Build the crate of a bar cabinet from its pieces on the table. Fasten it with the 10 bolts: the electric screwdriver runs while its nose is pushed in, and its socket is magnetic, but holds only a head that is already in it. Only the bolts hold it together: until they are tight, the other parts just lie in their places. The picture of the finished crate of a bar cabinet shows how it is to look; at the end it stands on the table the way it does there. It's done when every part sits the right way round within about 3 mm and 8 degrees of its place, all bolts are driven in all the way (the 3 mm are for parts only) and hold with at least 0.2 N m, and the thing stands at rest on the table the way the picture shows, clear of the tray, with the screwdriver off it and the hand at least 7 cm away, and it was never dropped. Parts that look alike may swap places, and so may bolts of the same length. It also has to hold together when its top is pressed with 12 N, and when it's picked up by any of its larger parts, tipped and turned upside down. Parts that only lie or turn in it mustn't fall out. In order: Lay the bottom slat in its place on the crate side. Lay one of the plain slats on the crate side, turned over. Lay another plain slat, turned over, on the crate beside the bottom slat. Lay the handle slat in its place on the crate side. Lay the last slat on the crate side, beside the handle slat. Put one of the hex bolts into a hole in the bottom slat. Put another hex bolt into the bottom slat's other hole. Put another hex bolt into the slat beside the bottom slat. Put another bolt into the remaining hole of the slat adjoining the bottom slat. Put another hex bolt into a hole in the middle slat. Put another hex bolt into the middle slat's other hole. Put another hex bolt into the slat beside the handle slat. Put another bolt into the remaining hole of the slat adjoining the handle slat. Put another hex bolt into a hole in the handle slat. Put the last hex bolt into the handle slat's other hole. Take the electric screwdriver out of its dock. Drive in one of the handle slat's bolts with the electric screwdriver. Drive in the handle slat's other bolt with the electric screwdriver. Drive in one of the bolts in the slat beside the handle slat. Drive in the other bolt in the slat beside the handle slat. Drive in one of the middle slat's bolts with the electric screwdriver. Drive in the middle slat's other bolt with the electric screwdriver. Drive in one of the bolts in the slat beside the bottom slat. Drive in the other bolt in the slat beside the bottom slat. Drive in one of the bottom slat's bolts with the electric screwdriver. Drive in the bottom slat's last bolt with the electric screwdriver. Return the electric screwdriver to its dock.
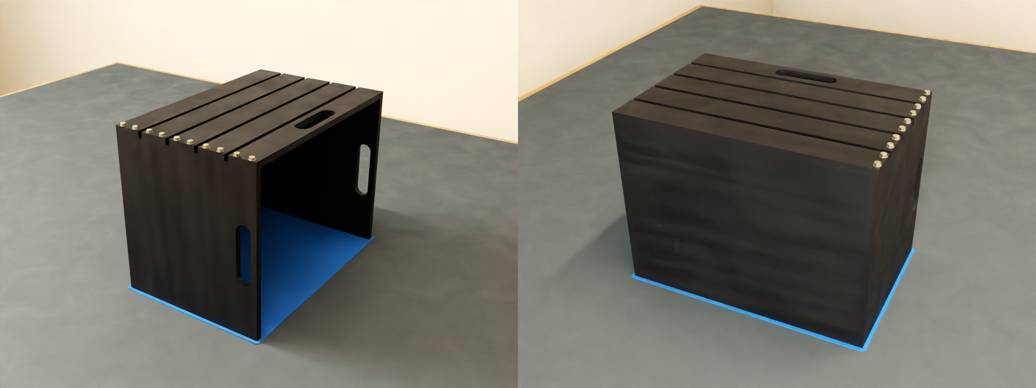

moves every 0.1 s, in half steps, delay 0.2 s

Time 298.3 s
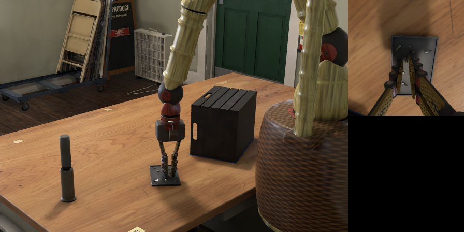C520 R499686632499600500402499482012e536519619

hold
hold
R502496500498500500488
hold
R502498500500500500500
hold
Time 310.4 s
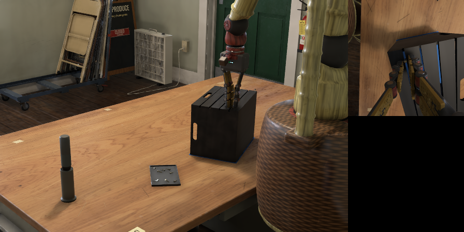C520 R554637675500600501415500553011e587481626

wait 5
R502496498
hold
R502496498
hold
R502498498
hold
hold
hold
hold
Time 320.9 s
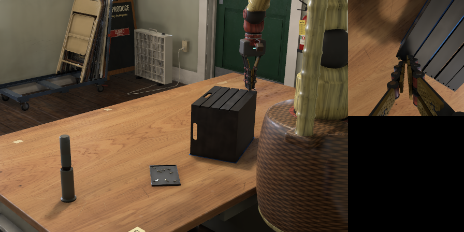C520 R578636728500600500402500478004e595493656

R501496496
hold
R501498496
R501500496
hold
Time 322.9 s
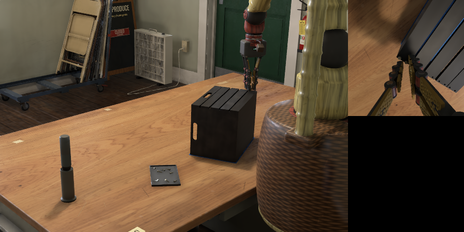C520 R578637728500600500402500478012e595493656

R500496498
hold
hold
hold
hold
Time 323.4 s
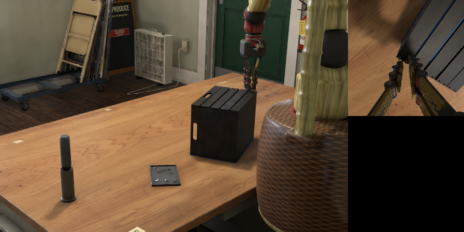C520 R578637728500600500402500478012e595493656

hold
hold
hold
hold
hold
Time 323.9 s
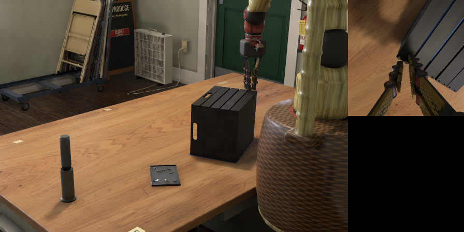C520 R578637728500600500402500478012e595493656

hold
hold
hold
hold
hold
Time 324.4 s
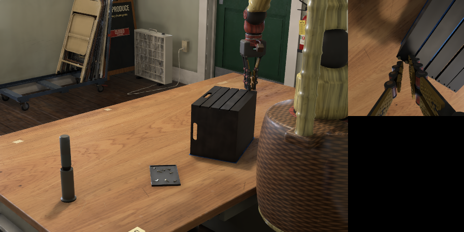C520 R578637728500600500402500478012e595493656

hold
hold
hold
hold
hold
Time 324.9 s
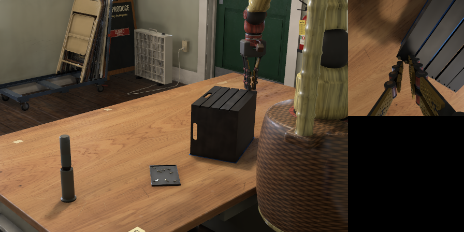C520 R578637728500600500402500478012e595493656

hold
hold
hold
hold
hold
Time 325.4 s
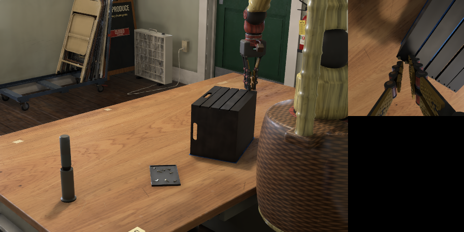C520 R578637728500600500402500478012e595493656

hold
hold
hold
hold
hold
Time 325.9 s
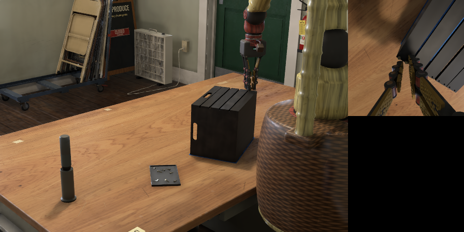C520 R578637728500600500402500478012e595493656

hold
hold
hold
hold
hold
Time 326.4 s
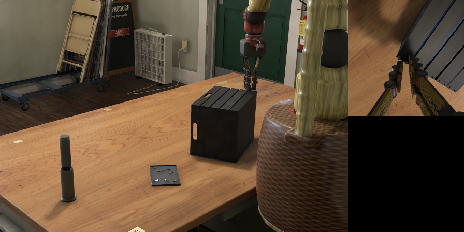C520 R578637728500600500402500478012e595493656

hold
hold
hold
hold
hold
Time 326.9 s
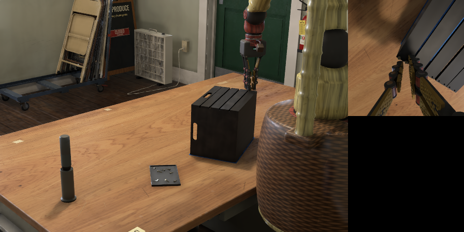C520 R578637728500600500402500478012e595493656

hold
hold
hold
hold
hold
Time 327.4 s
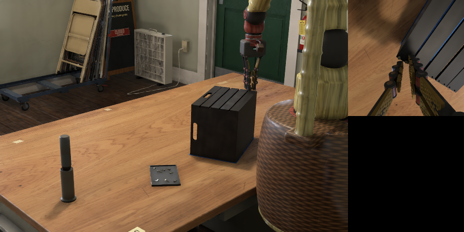C520 R578637728500600500402500478012e595493656

hold
hold
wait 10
R500490498
R500474498
R493464486
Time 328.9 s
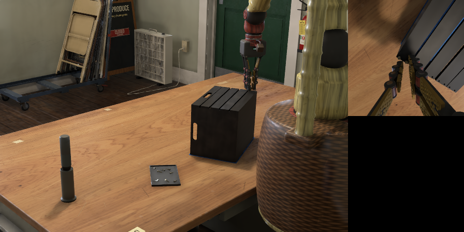C520 R578637728500600500402500478012e595493656

R471470456500496500500
R450482431500492500500
R436488420500492500500
R431492416500492500500
R431492416500492502500
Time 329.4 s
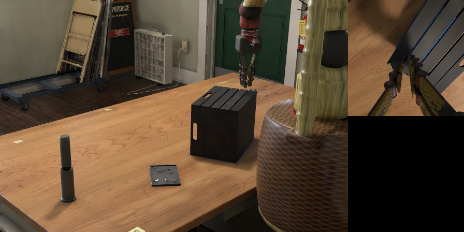C520 R571631718500600500403500475012e593488649

R434492419500492502500
R435490417498492502500e479492456
R435492415498492502500
R436494411498492502500
R434494411500492502500
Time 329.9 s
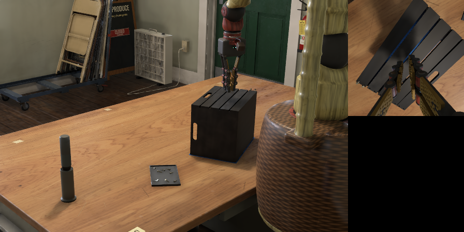C520 R551629694501600500405501467012e586483633

R434498413500492502500
R435498415498492502500
R437500418498492502500
R437500416498492502500
R437500416498492502500
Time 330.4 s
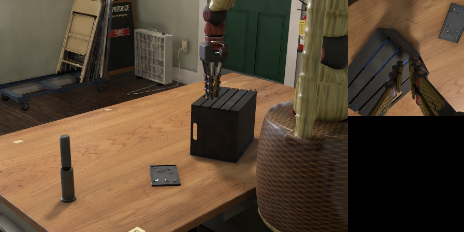C520 R535629674501600501408501461012e582481624

R437500418497492503500
R437502418497492503500
R438514420498492502500
R443538427498492502500
R450564439498492502500
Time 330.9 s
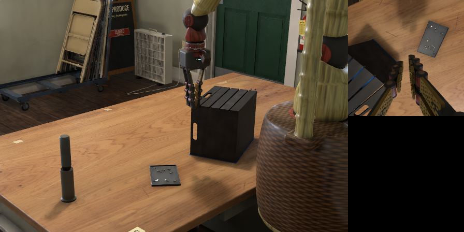C520 R517630651501600501411501455012e575481616

R457580453499492504500
R461588462499492504500
R467592466498492502500
R469594464500492502500
R473594459499492504500
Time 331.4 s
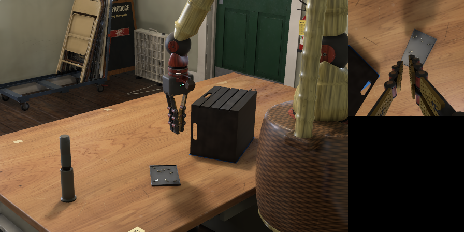C520 R505650637501600501415501448012e559491615

R473588457499492504500
R474580461499492504500
R478570470500492502500
R488554483
R497536493
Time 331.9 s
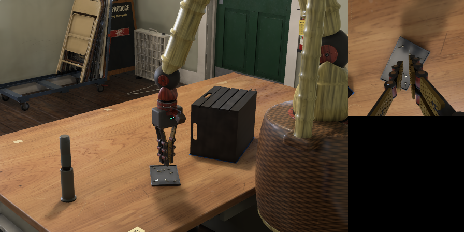C520 R496674627500600500419500442012e541508614

R502516500
hold
hold
hold
hold
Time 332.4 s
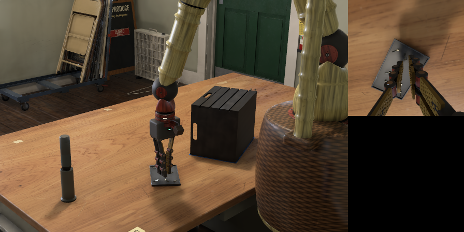C520 R495680626500600500419500441012e536515614

hold
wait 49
R502500498
R502504498
R502506498
R502508498500502502500
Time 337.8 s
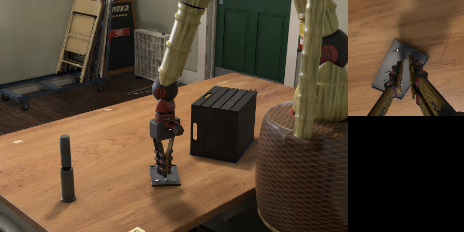C520 R495681626500600500419500441012e536515614

R504508499
R504508501
R504508501
R504508501
R502508500
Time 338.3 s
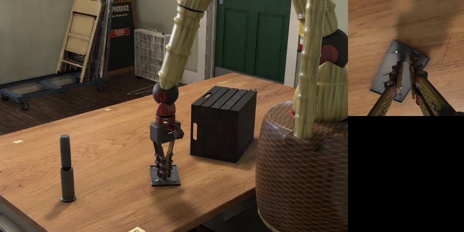C520 R495684626499600500419499442012e534517615

R502508500
hold
hold
hold
hold
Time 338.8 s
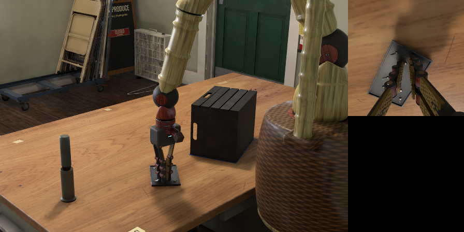C520 R495686626499600500419499442012e533519615

hold
R502498498500500500488
hold
hold
R502496500
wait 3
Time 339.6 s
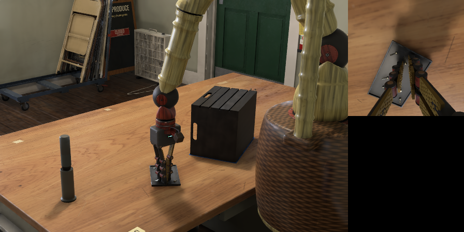C520 R495686625499600500419499442008e533520615

hold
hold
hold
hold
hold
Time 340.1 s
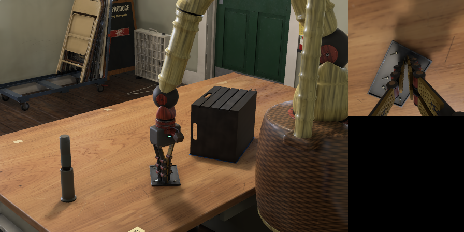C520 R495686625499600500419499442006e533519615

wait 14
R502494500
R502478500
R505456503500502500500
R516428512500512500500
R528410523500524500500
R536400529500532500500
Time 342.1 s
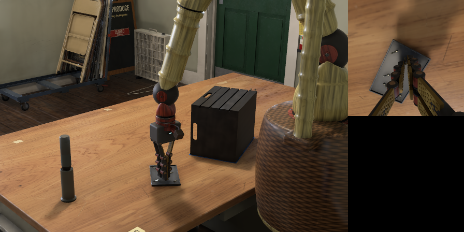C520 R495682626499600500418499442006e535516615

R540398530500534498500
R540398532500536498500
R539400536498536498500
R541402536498536498500
R543402535499536496500
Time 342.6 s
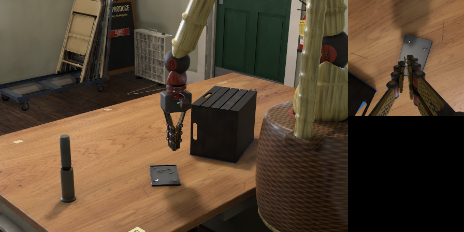C520 R504657633498600501406498466006e553496615

R549406536501538496500
R556414544500538498500
R569440555500538498500
R581466566500538498500
R586488571501538496500
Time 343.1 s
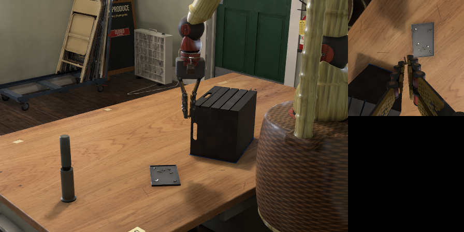C520 R517631644498600501400498503006e577479613

R588498572501536496500
R590502574500536498500
R592504572500536498500
R589506568503534497500
R579508559503532497500
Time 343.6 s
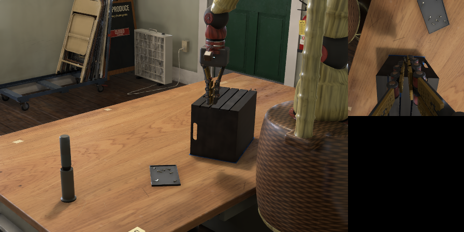C520 R537629661499600500405499533006e585478617

R552516541502522498500
R528522521502512498500
R511516507
hold
hold
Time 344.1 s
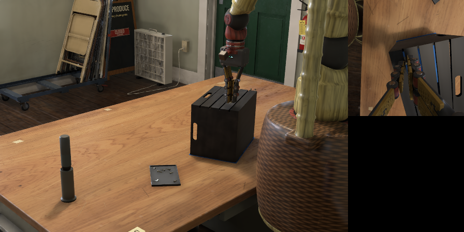C520 R554633674500600500416500554006e589479623

hold
hold
hold
hold
hold
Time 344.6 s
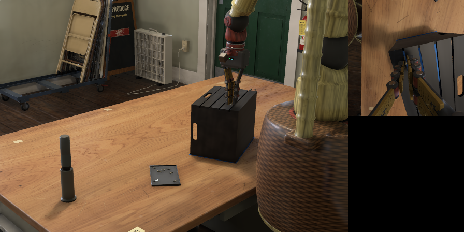C520 R554634674500600501416500554006e589480624

hold
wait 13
R502502498500502500500
R500510498498504500500
R500514498
R502510498
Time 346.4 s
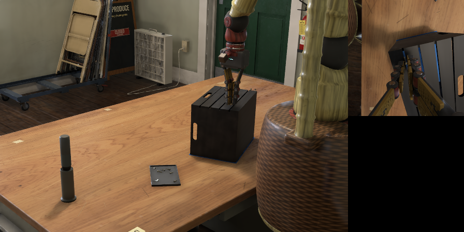C520 R554635674501600500417500555006e588480625

R502504498
hold
hold
hold
hold
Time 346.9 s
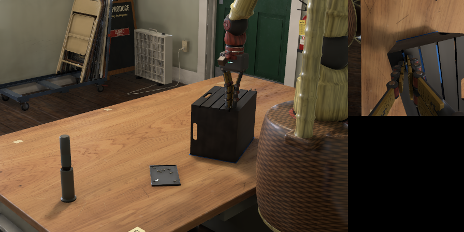C520 R554637674501600500417500555006e587481626

hold
R502498498500500500514
R502496498500500500505
hold
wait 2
R502498500
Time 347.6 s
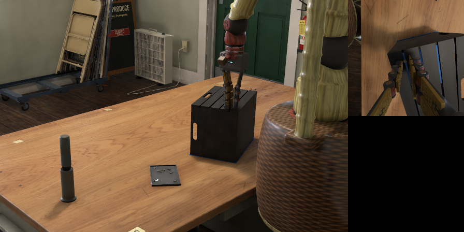C520 R554637674501600500417501555019e587481626

hold
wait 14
R505498497
R505498495
R505500497
R502500498
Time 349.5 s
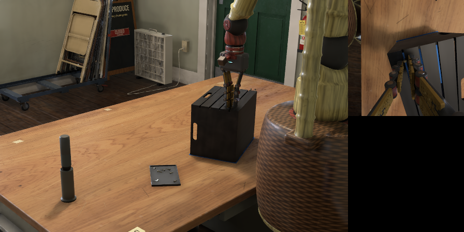C520 R554637674501600500417501555011e587481626

hold
hold
hold
hold
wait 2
R502498498500500500489
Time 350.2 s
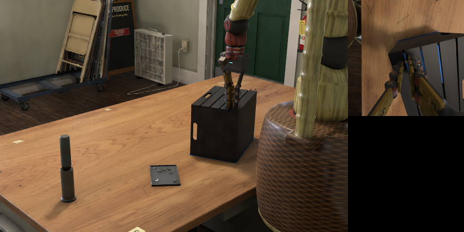C520 R554637674501600500417500555011e587481626

R502500498
hold
hold
R502500498
hold
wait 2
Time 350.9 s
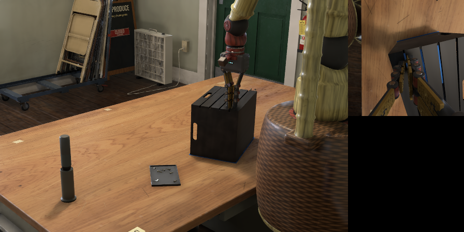C520 R554638674501600500417501555005e587481626

hold
hold
hold
hold
R502498498
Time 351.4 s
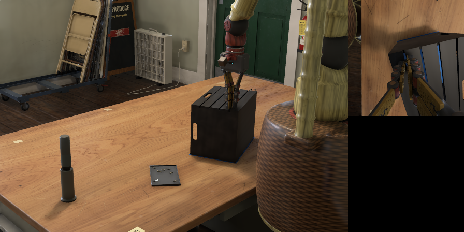C520 R554638674501600500417501555004e587481626

R500486498
R498472498
R498464498
R502466500500498502500
R509478525500490502500
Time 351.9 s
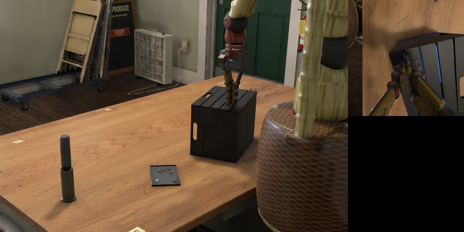C520 R554634673501600500417500555004e588480624

R515488551500480500500
R523494577500468498500
R530496593500460498500
R535494598500456500500
R537494599502454500500
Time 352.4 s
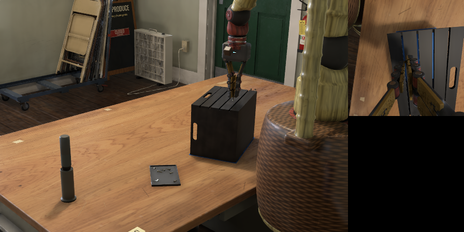C520 R557630685500600500408500540004e590479627

R537496599504452501500
R535498598502452498500
R533502598502454498500
R530506593502458500500
R528506576502470500500
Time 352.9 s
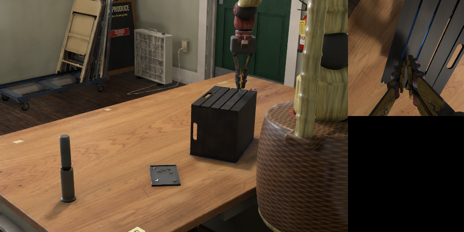C520 R566630712500600499400500498004e591485643

R524506557504484499500
R518502539504492499500
R511500525
R506498512
R502498502
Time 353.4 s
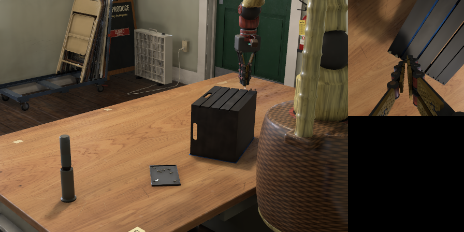C520 R572632729499600500402499478004e593491655

hold
hold
hold
hold
hold
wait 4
